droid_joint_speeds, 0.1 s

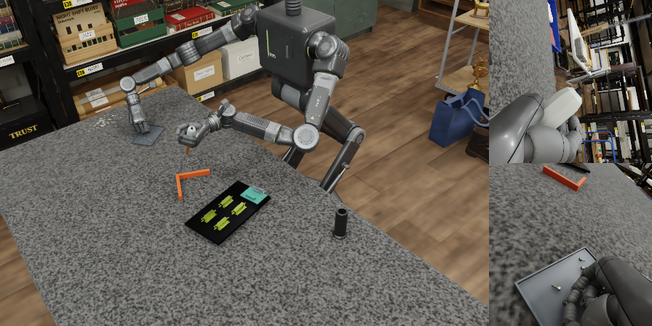R joints 57 39 -51 33 103 -78 -80, 528 -378 -2, -18 9 -98, 46 89 0, 0, tips 18 39 106, 19 53 108, 6 44 74, -10 40 66, -22 39 60. L joints 43 19 -58 97 143 62 14, 621 52 258, 82 -50 28, -57 -72 39, 0, tips 35 -65 102, 20 -40 65, 6 -38 66, -10 -34 61, -22 -33 58. Torso joints 292. Base. Camera 1223 1295 1155, -46 -64 -61, -78 62 -5

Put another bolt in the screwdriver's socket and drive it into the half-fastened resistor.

[0.08, 0.10, -0.34, 0.12, 0.28, 0.08, 0.06, 1.00, 0.009, 0.051, -0.027, 0.015, -0.046, -0.032, 0.000, -0.001, -0.016, 0.000, 0.002, -0.020, 0.005, 0.000, -0.016, -0.03, 0.00, -0.01, -0.01, -0.03, -0.01, 0.03, 1.00, 0.000, 0.000, 0.000, 0.000, 0.000, 0.000, 0.000, 0.000, 0.000, 0.000, 0.000, 0.000, 0.000, 0.000, 0.000, 0.013, 0.000, 0.000, 0.00]
